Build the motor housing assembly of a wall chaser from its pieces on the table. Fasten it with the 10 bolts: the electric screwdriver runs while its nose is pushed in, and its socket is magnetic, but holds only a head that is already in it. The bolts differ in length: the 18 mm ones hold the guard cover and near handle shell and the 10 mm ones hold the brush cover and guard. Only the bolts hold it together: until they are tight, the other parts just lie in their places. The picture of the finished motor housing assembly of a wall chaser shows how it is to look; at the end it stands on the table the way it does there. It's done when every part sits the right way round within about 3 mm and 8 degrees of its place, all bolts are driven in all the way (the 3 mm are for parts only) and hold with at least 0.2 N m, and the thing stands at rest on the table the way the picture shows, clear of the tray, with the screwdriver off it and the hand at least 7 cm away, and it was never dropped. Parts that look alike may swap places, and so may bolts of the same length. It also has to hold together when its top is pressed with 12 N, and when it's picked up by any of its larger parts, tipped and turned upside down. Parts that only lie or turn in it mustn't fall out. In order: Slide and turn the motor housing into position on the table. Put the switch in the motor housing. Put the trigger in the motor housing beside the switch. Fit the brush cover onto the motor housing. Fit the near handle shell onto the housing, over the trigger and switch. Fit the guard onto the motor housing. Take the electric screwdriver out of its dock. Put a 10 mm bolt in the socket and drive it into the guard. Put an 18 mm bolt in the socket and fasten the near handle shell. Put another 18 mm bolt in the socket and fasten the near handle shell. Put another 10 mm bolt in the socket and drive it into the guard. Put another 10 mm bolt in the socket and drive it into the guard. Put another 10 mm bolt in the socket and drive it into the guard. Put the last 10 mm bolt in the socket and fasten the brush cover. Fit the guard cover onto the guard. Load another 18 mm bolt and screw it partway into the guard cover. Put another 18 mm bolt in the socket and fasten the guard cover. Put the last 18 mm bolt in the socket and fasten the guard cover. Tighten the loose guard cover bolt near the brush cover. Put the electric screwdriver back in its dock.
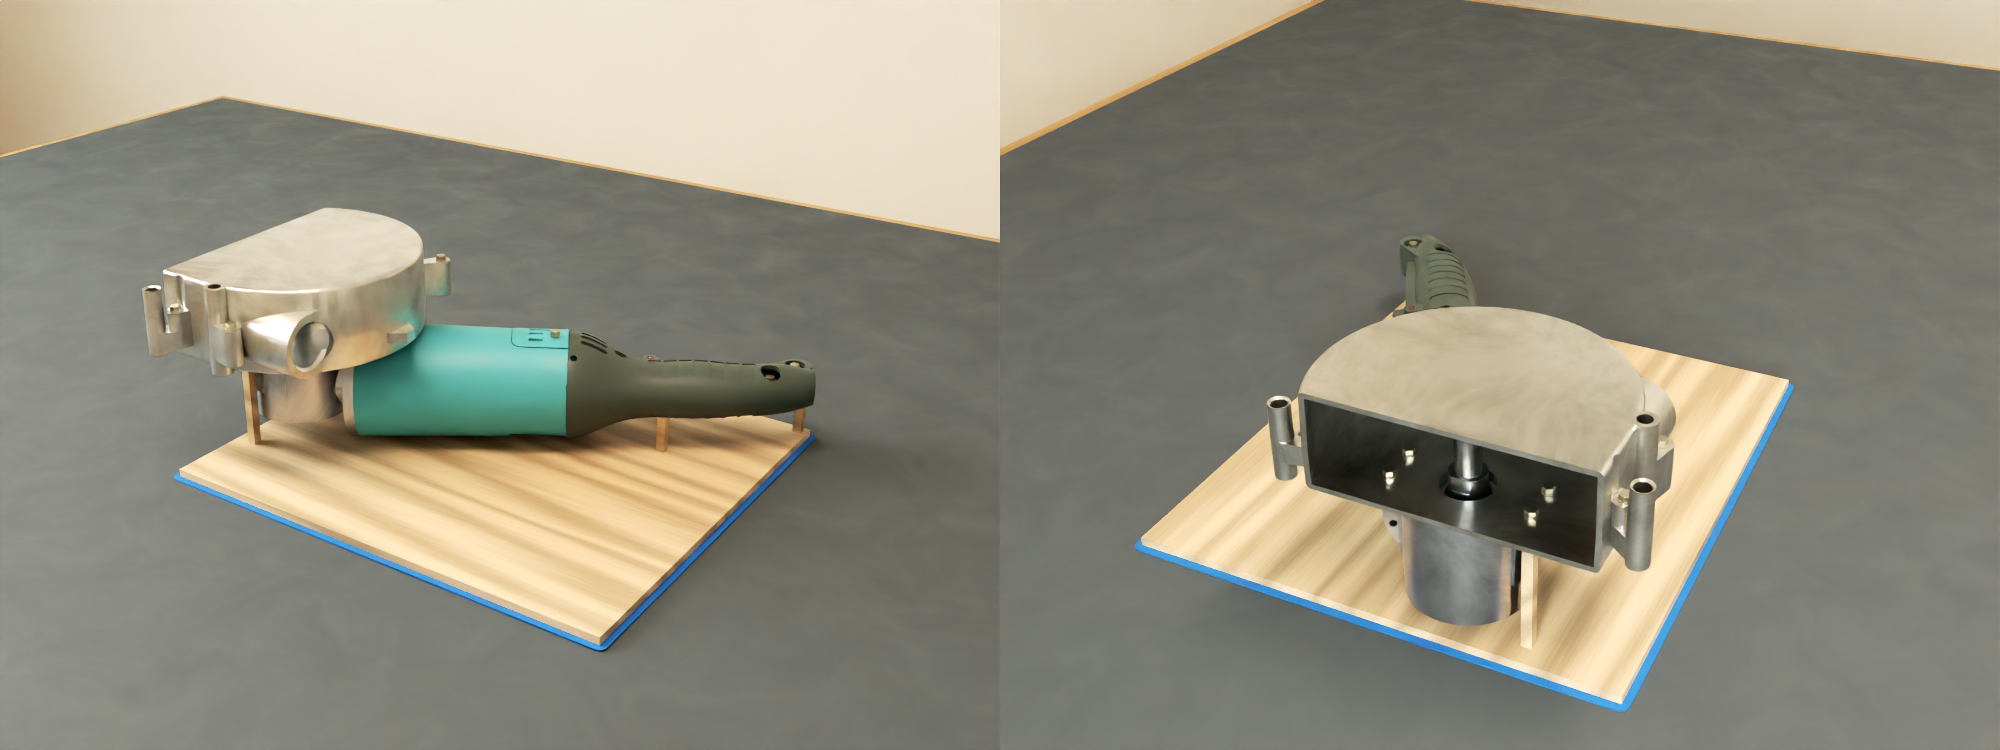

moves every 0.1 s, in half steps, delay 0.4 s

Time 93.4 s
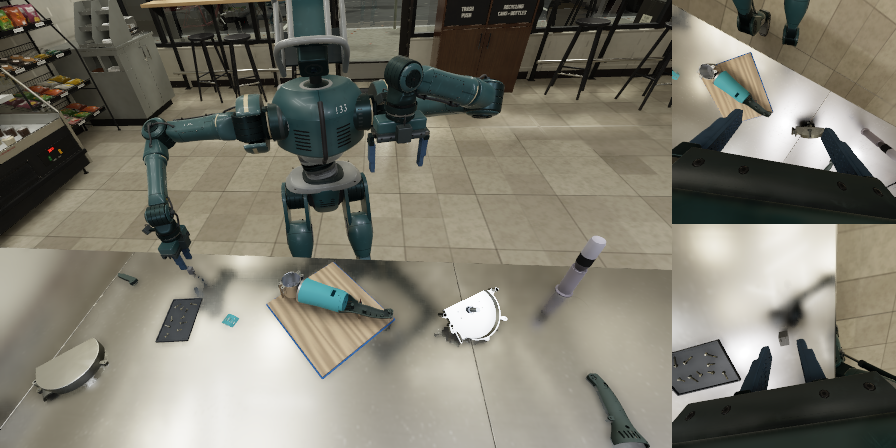C541 R362703434501600501503499600036e348615499 L532610423500600500599500514110e592584459

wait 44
R500504500e499492494
R500512500
R500518500
R500524500
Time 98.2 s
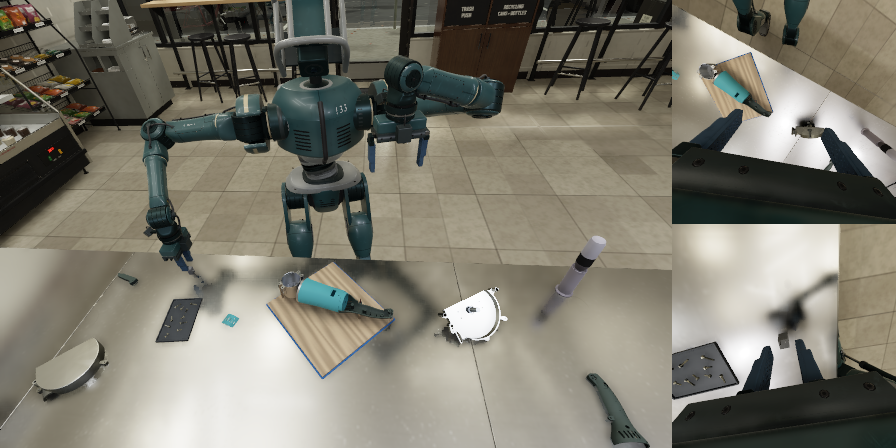C541 R362705434501600501503499600032e348614498 L532610423500600500599500514110e592584458

R498522501
R498516501e499490483
R502508499
hold
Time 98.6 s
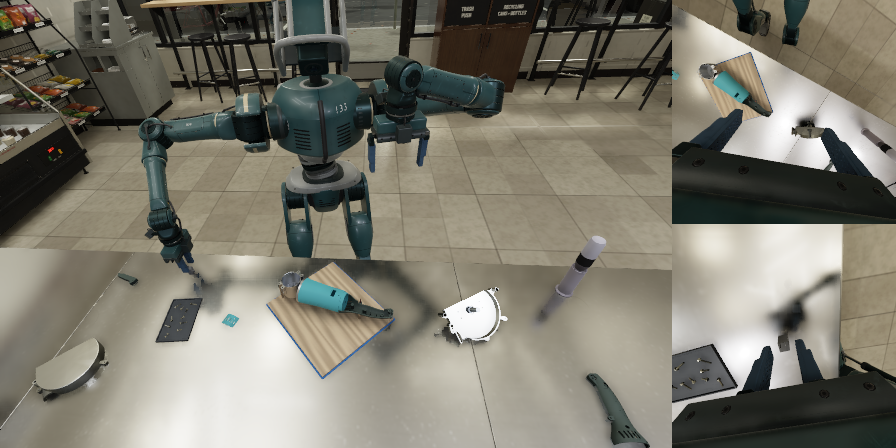C541 R362707434501600501503499600032e347613496 L532610423500600500599500514110e592584459

hold
R498500501500500500468
hold
hold
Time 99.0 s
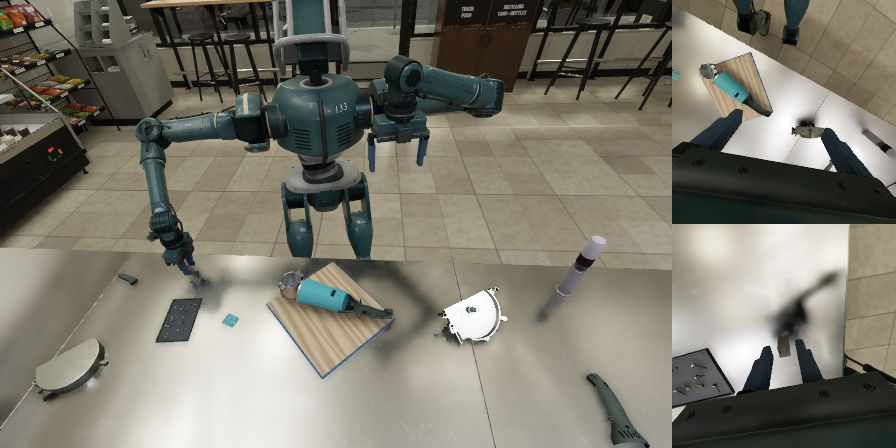C541 R362710434501600501503499600032e347612493 L532610423500600500599500514110e592583459

hold
R500500500
hold
hold
hold
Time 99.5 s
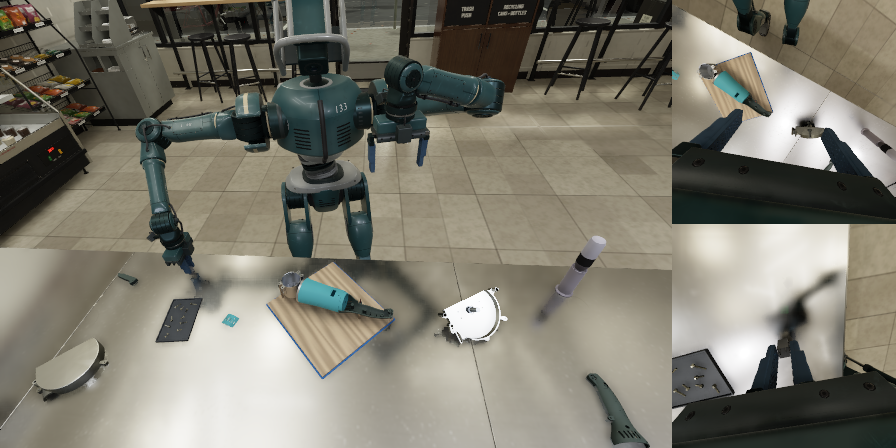C541 R362710434501600501503499600014e347612493 L532610423500600500599500514110e592583459

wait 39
R500498500 L500504496501496502497
R500492500 L499510489504492505500e503500501
R502482499 L499524474509480511489e503500503
R501472497e499492512 L496536458515468519500e501502502
R505458496 L494550443522456525486
R511446495500498500500 L492560433529446529500
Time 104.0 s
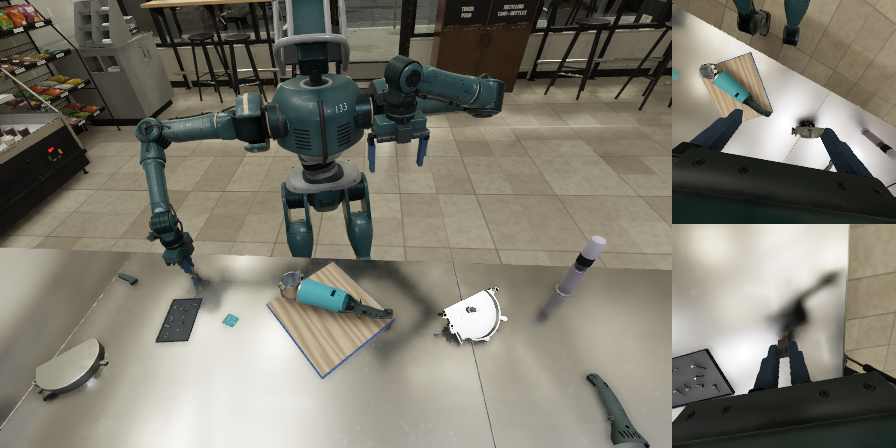C541 R361710434501600501503499600014e347612493 L532610423500600500599500515108e592584458

R526436490499496498500 L489568428535442528483
R542432487502490495500 L486570427540442526500
R559432484502486490500 L482570427544446524482
R573438477501480488500 L477572431545448521500
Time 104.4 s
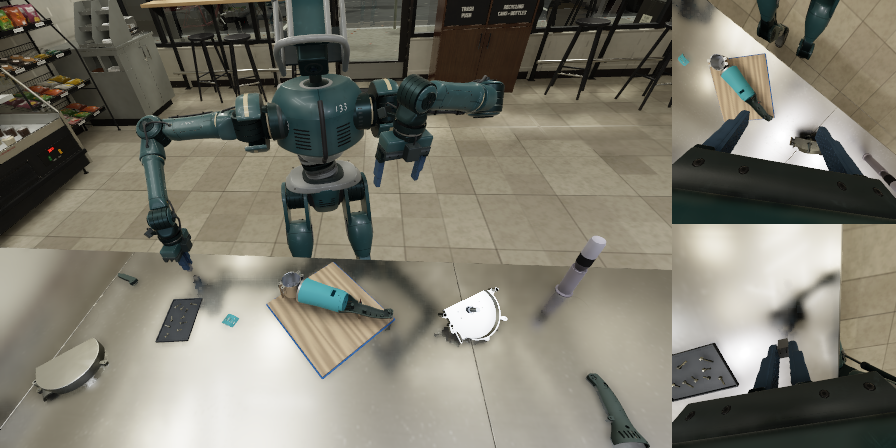C541 R362704434501600501503499600014e347610495 L531617415486599510592510537088e592585458

R587446473500476485500 L469576437550448519482
R597456471499474483500 L465576448554452517500
R600462469499474483500 L458576462553458515486
R602466469499472483500 L452574476547464511500
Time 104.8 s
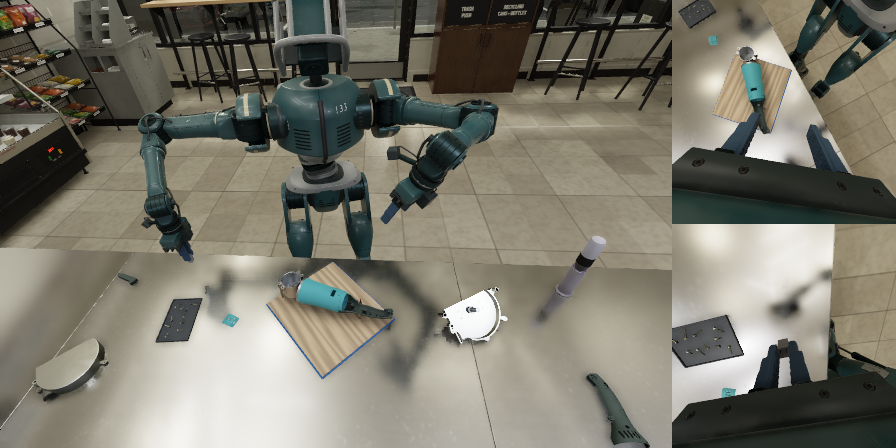C541 R370690431504600501497499600014e347610498 L529631400460588526567509574062e587596450

R603470470499472483500 L448566488537472509496
R601474471496474482500 L450556501525482506500
R603476470496474482500 L452546511514492502500
R604478472496474482500e520486425 L458538515e496516502
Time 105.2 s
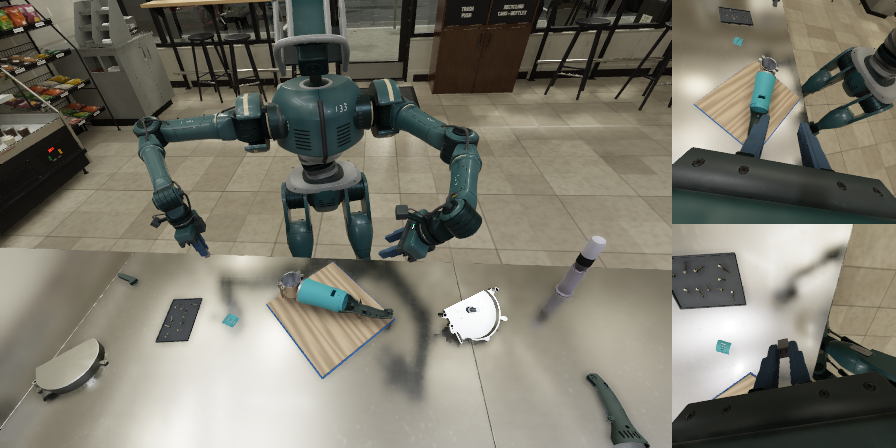C541 R390680425515599502479501598014e347609489 L522647388439569539538483591036e573609440

R606480471493474481500 L464532517
R606480467492476482500 L473526517
R606486467493476481500 L475520518
R605490465492476482500 L480518514
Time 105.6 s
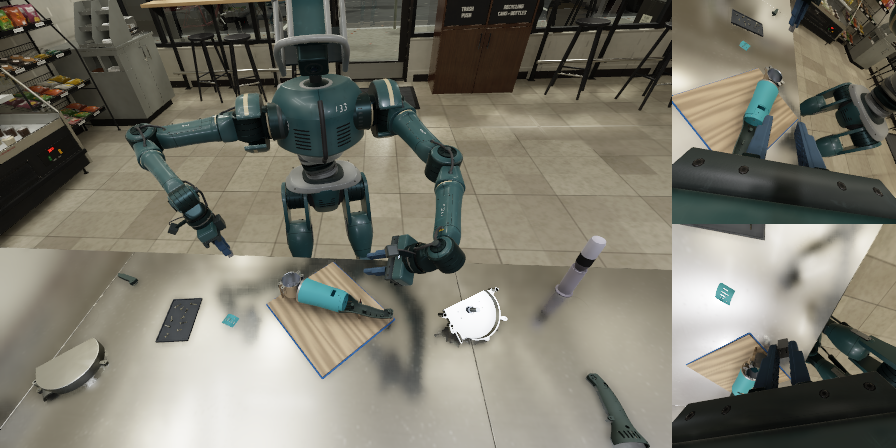C541 R411674419526596505460506591014e350608473 L511659388430557542526465590032e565619437

R604492468491474480500 L484514509
R602490469489476481500 L490508507
R605488470489476481500 L494504505
R607490471489478481500 L498502501
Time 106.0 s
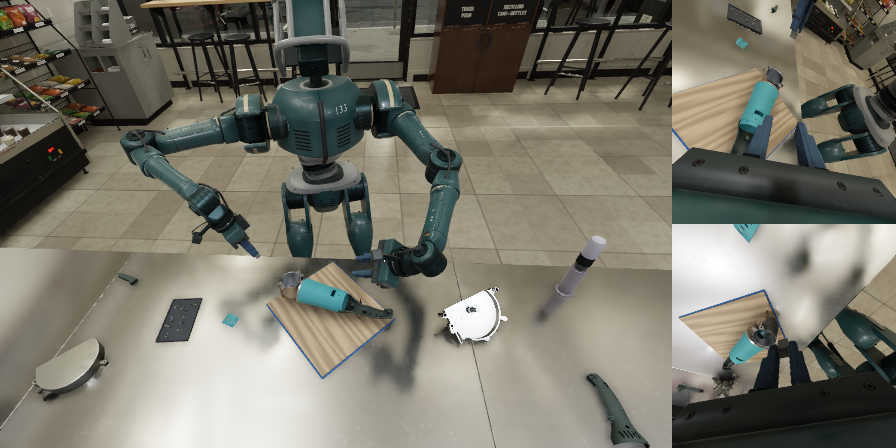C541 R434670413537593506445516582014e357605456 L504665392430557543526465590032e567621438

R607492469487478482500
R605494470487478482500
R603492470487478482500
R597492471485480483500
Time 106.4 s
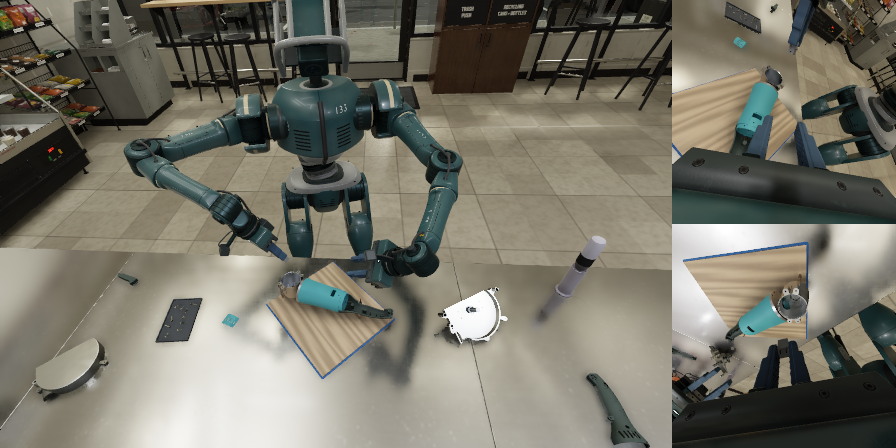C541 R456668406548587508434530569014e367605441 L502667393430557543526465590032e567622439

R582494473486484484500
R569496477490488487500
R550498484493492490500
R531500490495494494500
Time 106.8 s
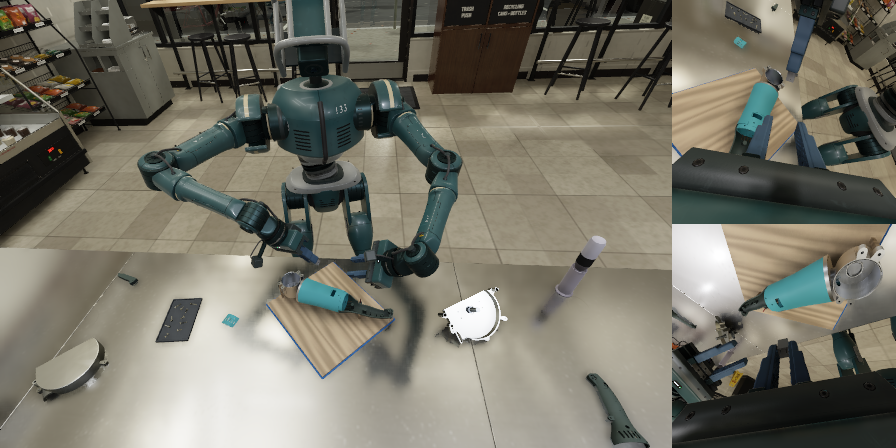C541 R478667400558581510429544555014e381608429 L502667393430557543526465590032e567622439

R513502494
hold
R502500499
hold
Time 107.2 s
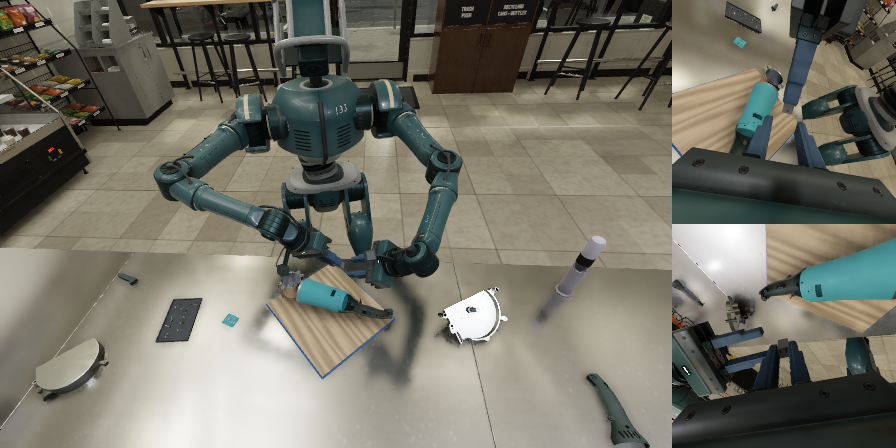C541 R494666396564576511428554544014e392612423 L502667393430557543526465590032e567622439

hold
hold
hold
hold
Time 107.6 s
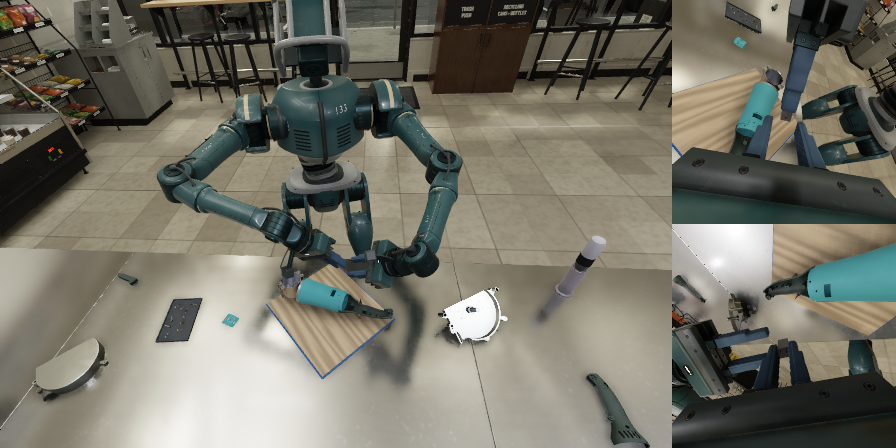C541 R495666395565575510429556542014e393613422 L502667393430557543526465590032e567622439

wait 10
L496502502
L494504505
L491506509
L491508509
L492506506
L493504503
hold
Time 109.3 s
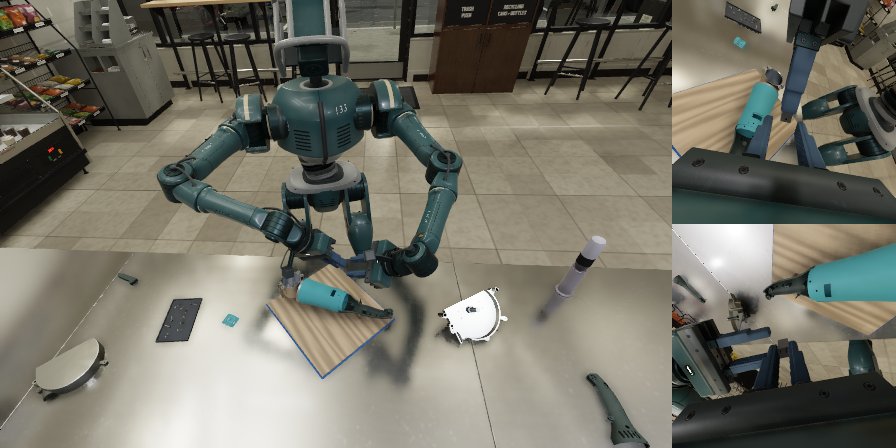C541 R495666395565575510428556542014e393613422 L501668394430557543526465590032e567623439

hold
L500500500500500500468
hold
hold
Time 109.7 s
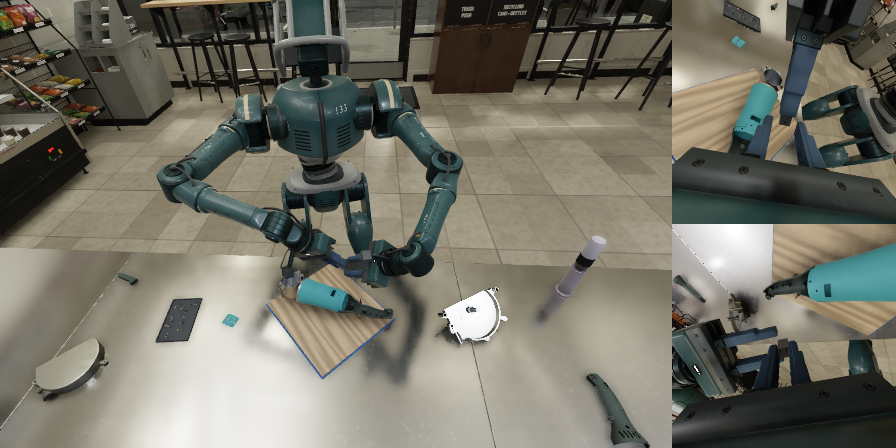C541 R495666395565575510428556542014e393613422 L499669395430557543526465590032e567623439

hold
hold
hold
hold
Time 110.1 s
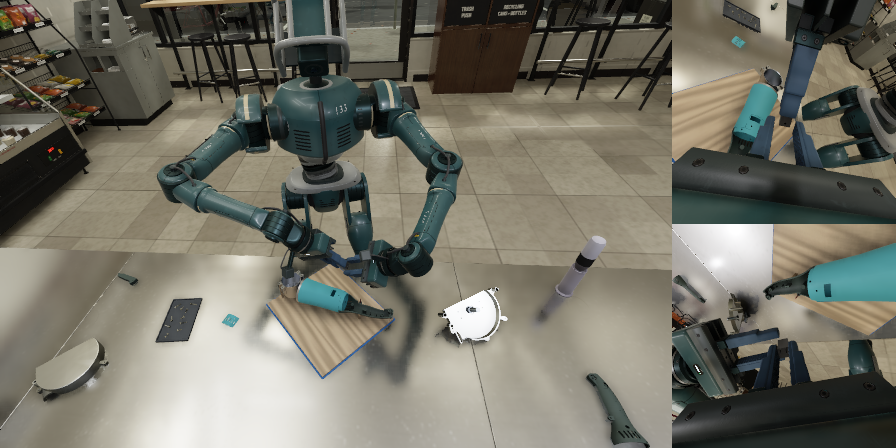C541 R495666395565575510428556542014e393613422 L499669395430557543526465590022e567623439

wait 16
R500500500500500500515
R500500500500500500509
hold
hold
hold
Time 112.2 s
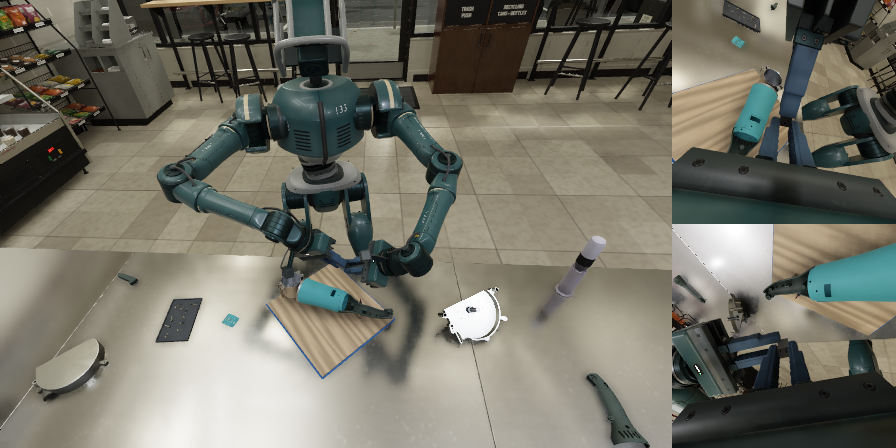C541 R495666395565575510428556542014e393613422 L499669395430557543526465590014e567623439

R497498499
R493494499
R486484498
R479476497
R473468495
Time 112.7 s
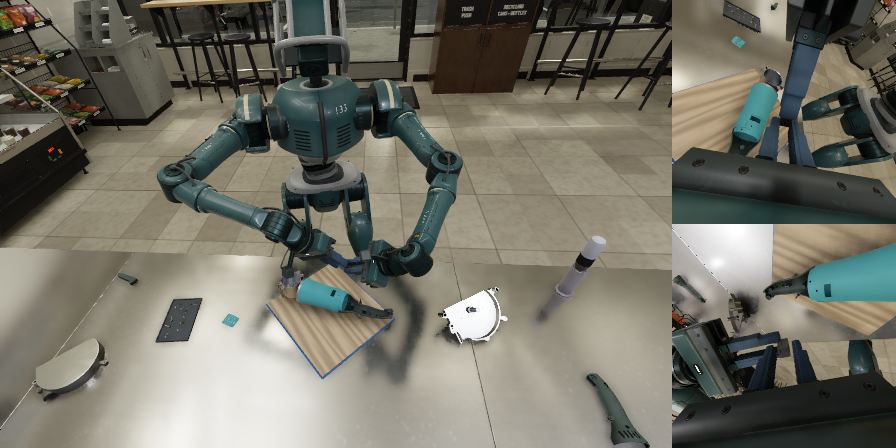C541 R495666395565575510428556542023e393613422 L499669395430557543526465590014e567623439

R473468495
R479476497
R487486500
R495492498
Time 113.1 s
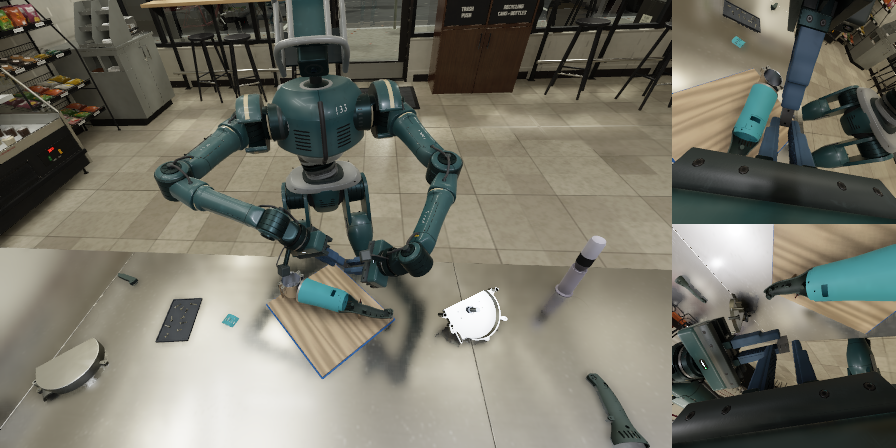C541 R493663395565575510429556542023e391611423 L499669395430557543526465590014e567623439

hold
hold
hold
hold
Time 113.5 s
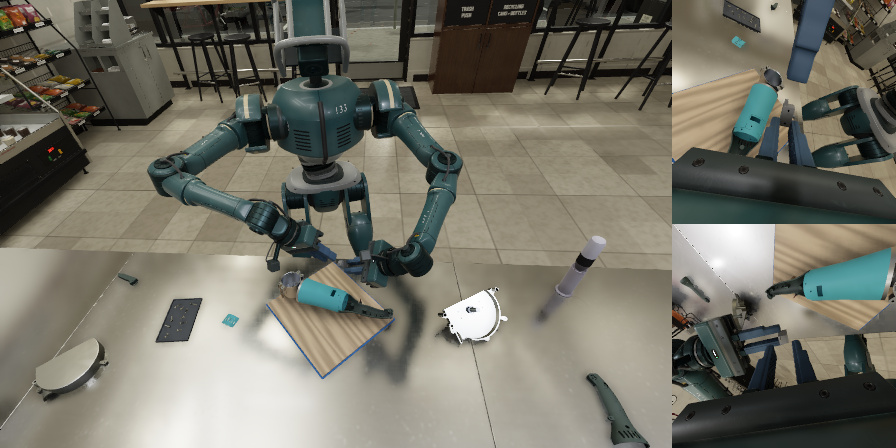C541 R488658394565576510428556542023e388609425 L499669395430557543526465590014e567623439

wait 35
R496496500 L505504496496500495500
R491490500 L513508490491502489500
R479480498 L528514480479506479500
R468470497500498504500 L541524470470508468500
R452462496499498512500 L551534463463512458500
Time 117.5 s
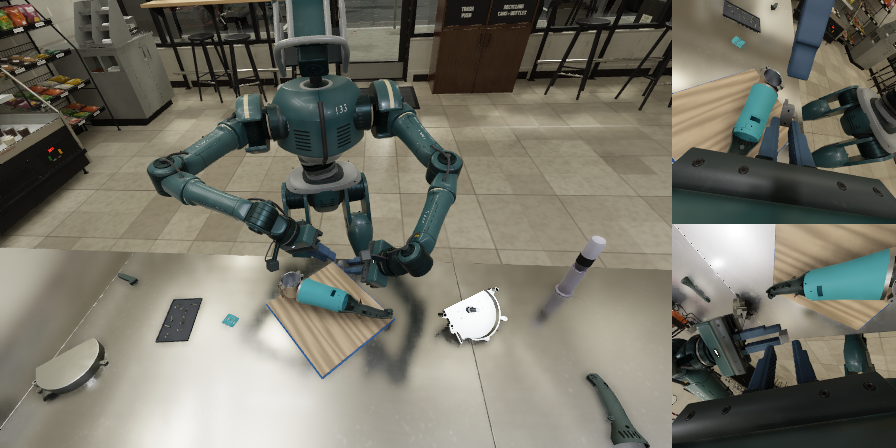C541 R488657394565575510428556542023e388609425 L499669395430558542526465590014e567623439

R435456497498500519500 L557544461457514449500
R418458503496500524500e468454526 L555552462455516446500
R404462507494500531500 L550558466457518445500
R398474512496500535500 L537560474465516452500
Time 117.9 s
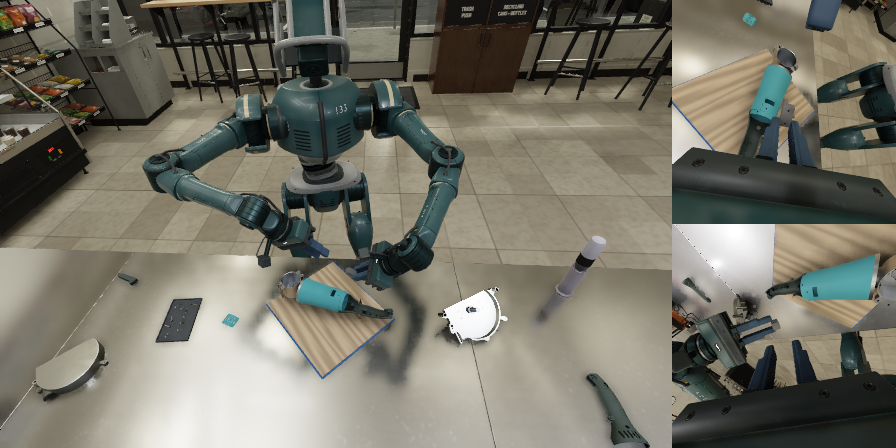C541 R483652393563577511427554542023e385608426 L506673390444576534525476594014e568619438

R391488517497500537500 L526562479472512458500
R389504522494500536500 L515558489480508472500
R389514527494500536500 L506554495488506483500e480510494
R393526529496500535500 L504544498
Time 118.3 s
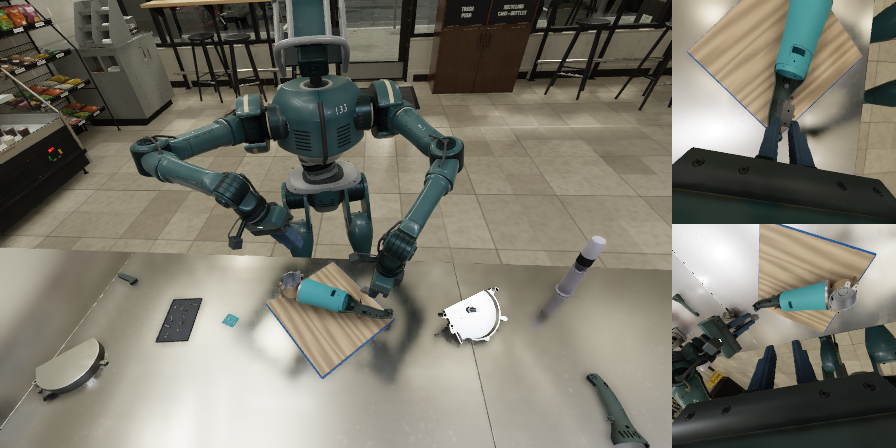C541 R465644394547588507418541540023e378599432 L517685383482598512531495595014e567612437

R401532530496500535500 L502534499
R416534528497500532500 L502522499500500500500
R432530525496498526500 L500512500
R451524518498498519500 L499506498
